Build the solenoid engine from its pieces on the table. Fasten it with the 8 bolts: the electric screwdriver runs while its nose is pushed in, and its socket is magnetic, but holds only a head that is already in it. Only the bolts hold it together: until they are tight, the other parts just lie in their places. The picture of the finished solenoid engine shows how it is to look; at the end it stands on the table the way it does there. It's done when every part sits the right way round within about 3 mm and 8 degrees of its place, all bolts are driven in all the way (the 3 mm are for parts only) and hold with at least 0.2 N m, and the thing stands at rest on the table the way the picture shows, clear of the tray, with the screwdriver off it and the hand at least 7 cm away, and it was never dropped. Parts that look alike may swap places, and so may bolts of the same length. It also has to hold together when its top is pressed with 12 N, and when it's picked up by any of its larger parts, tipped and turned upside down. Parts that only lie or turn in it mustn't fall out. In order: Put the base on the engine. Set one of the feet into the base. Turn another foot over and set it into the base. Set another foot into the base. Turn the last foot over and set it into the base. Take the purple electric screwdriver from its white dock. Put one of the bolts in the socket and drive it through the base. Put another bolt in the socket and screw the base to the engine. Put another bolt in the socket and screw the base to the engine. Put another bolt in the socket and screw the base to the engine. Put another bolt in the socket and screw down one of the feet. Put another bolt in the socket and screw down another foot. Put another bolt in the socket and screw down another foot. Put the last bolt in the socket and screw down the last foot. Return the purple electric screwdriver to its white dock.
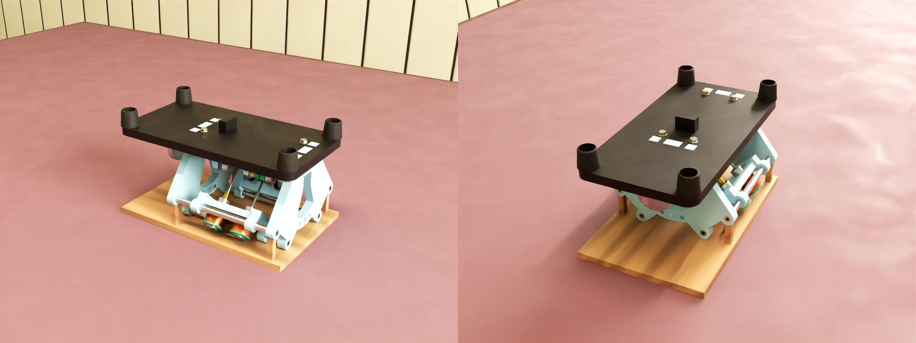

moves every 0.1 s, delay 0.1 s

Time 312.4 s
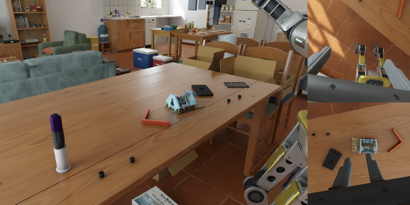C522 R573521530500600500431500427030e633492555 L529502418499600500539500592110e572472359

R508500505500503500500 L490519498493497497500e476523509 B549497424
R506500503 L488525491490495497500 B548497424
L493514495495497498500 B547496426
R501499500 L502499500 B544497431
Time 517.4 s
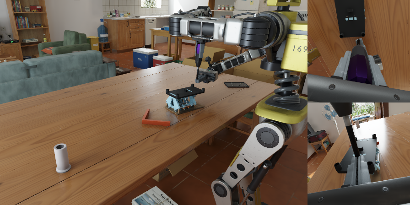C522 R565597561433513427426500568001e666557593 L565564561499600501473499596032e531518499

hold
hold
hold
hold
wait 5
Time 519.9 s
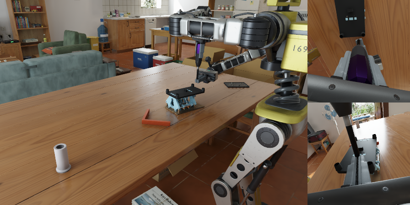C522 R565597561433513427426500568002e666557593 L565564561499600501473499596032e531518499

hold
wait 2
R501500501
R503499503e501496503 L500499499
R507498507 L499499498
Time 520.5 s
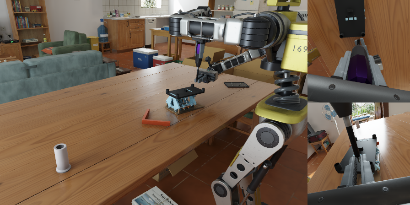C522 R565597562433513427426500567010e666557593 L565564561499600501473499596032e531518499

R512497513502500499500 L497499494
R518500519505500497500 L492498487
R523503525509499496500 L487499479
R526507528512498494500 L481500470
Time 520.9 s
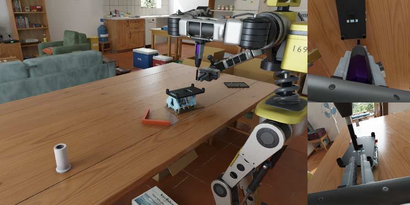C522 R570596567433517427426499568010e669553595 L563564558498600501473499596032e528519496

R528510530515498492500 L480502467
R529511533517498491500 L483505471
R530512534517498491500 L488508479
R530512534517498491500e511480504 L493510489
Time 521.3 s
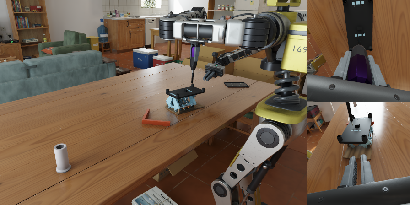C522 R582600580438539432424493565010e677545597 L555565545499600501473498596032e520520484

R530512533517497491500 L497510496
R530512534517497491500 L499508499
R531512534516497490500 L500505500
R531511534516496490500 L500502500
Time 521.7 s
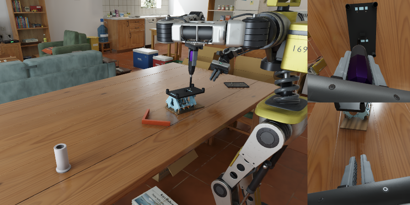C522 R595605595448563443420488559010e682537598 L553570542499600501473499596032e518523480

R531510535516496490500
R531510535516496489500
R531510535516495489500
R531510535516495489500
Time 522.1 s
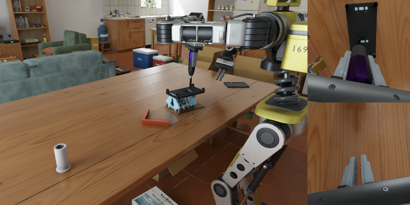C522 R609610610462582458415487551010e685533598 L553571542499600501473499596032e518523480

R532510536516495489500e501492501
R532509535515495489500
R531508535515495489500
R532509534514495488500
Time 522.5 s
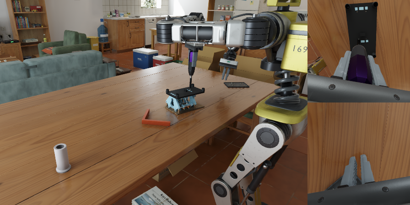C522 R623614625479595476410491542010e685530598 L553571542499600501473499596032e518523480

R530509532513495489500
R524511527511496491500
R517514520508497493500
R510516511505498496500
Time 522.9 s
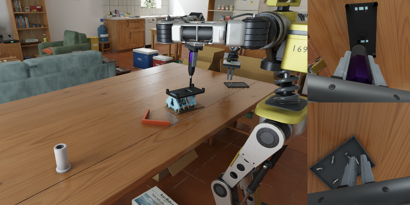C522 R635618639496600494406498534010e685530598 L553571542499600501473499596032e518523480

R504514505503499498500
R502510502
R501506500
hold
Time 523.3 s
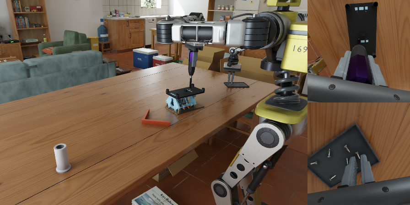C522 R638624642500600499405501532010e682533599 L553571542499600501473499596032e518523480

hold
hold
hold
R500500500
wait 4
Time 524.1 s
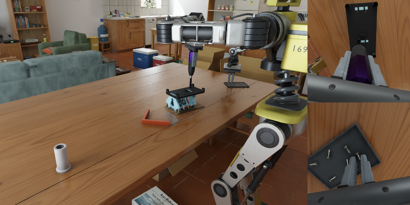C522 R638625642500600499405501532010e682533599 L553571542499600501473499596032e518523480

hold
hold
hold
hold
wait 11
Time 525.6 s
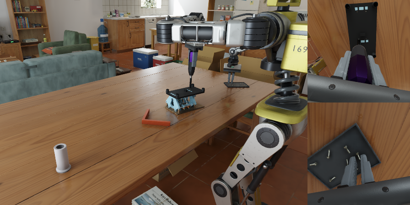C522 R638625642500600499405501532010e682533599 L553571542499600501473499596032e518523480

hold
hold
hold
hold
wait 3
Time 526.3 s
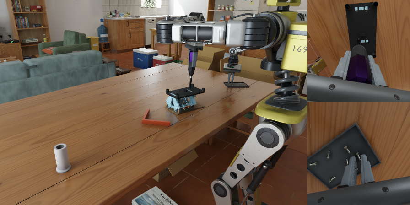C522 R638625642500600499405501532010e682533599 L553571542499600501473499596032e518523480

hold
hold
hold
hold
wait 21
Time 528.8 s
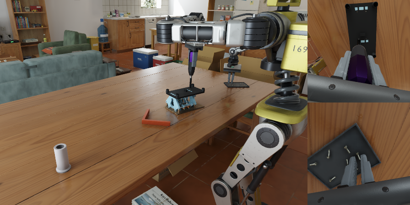C522 R638625642500600499405501532010e682533599 L553571542499600501473499596032e518523480

hold
R500502500500498500500 L500500500
R499505500500495500500 L500501501
R499506500500494500500 L500501501
R500506500500494500490 L500501500
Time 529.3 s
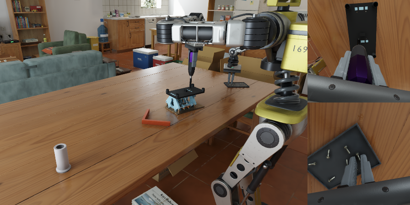C522 R638626642500600499404501529010e682534599 L553571543499600501473499596032e518523480

R500504500 L500501500
hold
hold
L500499500
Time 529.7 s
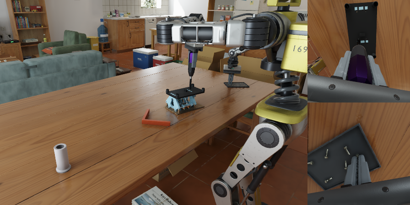C522 R638627642500600499403501524002e681534599 L553572543499600501473499596032e518524480

L501499500
hold
L500500501
L500501501
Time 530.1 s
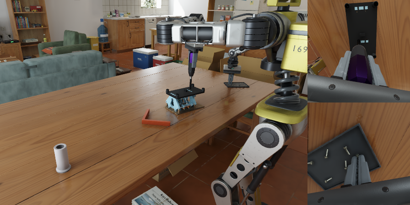C522 R638627642500600499403501524002e681534599 L553572543498600501473499596032e518524480

hold
hold
L500499500
hold
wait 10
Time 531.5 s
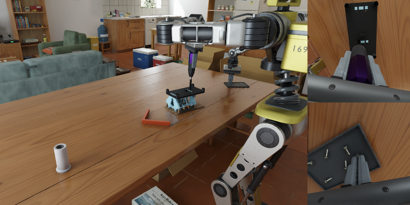C522 R638627642500600499403501524002e681534599 L553572543499600501473499596032e518524480

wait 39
R500500500
R500497500 L500501500
R498492498499500501500 L500503500
R494487492497500502500 L500505500
R488485484494501503500 L500505500
R480485474491502505500 L500506500
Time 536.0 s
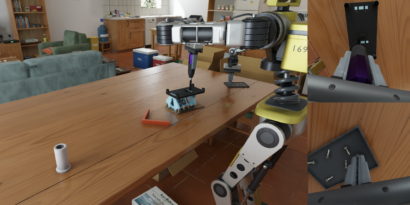C522 R637624641499600497403500524002e683533599 L553574543499600501473499596032e518525480

R473486466488503506500e500494501 L500507500
R469488460486504507500 L500506500
R466489457484504508500
R466490456484504508500
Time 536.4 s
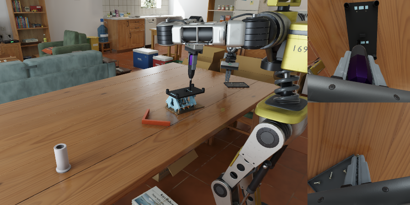C522 R626618627490598481404495529002e683531599 L553575543498600501473499596032e518525480

R465489457484504508500
R465489457484503508500
R465489457484503507500
R465489458484503507500e489505502
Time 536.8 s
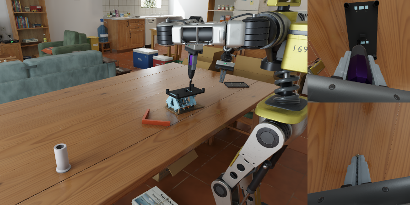C522 R611613608477589460407492535002e681533599 L553575543498600501473499596032e518525480

R466489458483503507500
R466488458484503507500
R466487457484503506500 L500505500
R466487458484503506500
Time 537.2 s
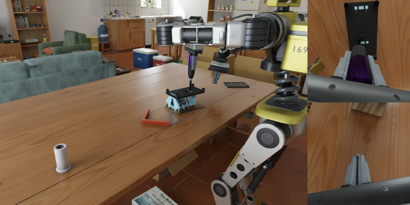C522 R596608589466573441409492542002e676536600 L553575543498600501473499596032e518525480

R466487459483503507500
R467488460483503507500e482515498
R467487460483502506500
R467487460484502505500
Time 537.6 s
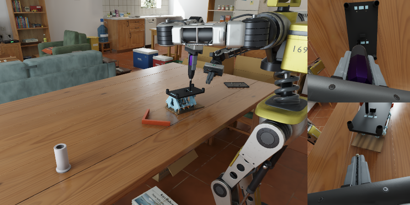C522 R581602571457553427412494547002e669543599 L553575543498600501473499596032e518525481

R468488461484502505500
R471491463486501505500
R475497468489501505500
R480504474492501503500
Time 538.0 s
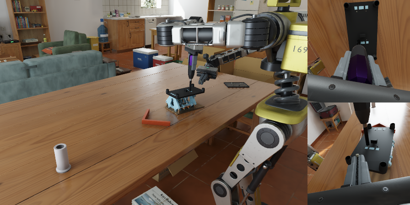C522 R567597554453531418413499550002e660552596 L553575543498600501473499596032e518525481

R486508481495501501500 L500505500
R492509489
R497509495
R499506499
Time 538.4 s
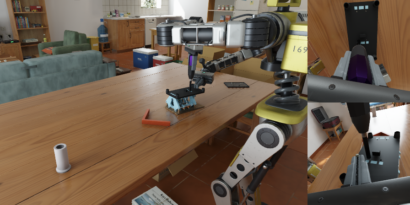C522 R560600545451523416414501551002e654558592 L553575543498600501473499596032e518526480

R499503500
hold
hold
hold
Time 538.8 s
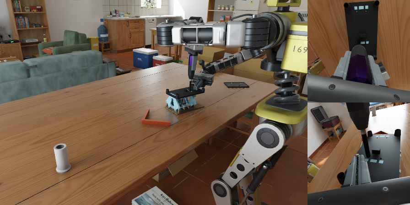C522 R560601545451523416414501551002e653559591 L553575543498600501473499596032e518526480

hold
hold
L500505500
hold
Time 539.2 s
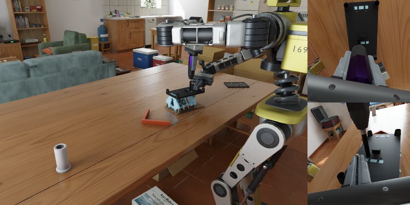C522 R560601545451523416414501551002e653559591 L553575543498600501473499596032e518526480

hold
hold
hold
hold
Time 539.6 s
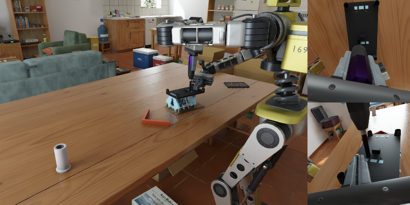C522 R560601545451523416414501551002e653559591 L553576543498600500473499596032e518526480

hold
hold
hold
hold
